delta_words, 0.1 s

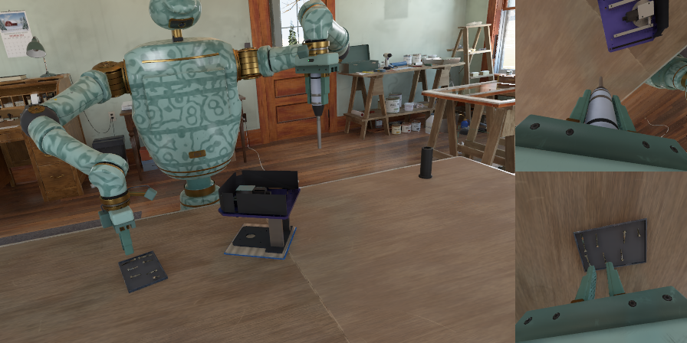R -380 471 813, 0 100 1, 53 1 -85, 20. L 152 170 1014, 0 100 0, -71 0 70, 36. Base. Camera 537, -3 34 94, 100 9 0

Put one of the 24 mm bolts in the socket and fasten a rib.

R right 4 down 24 near 5 ccw 3 close 5 L up 1 close 10 B500500500
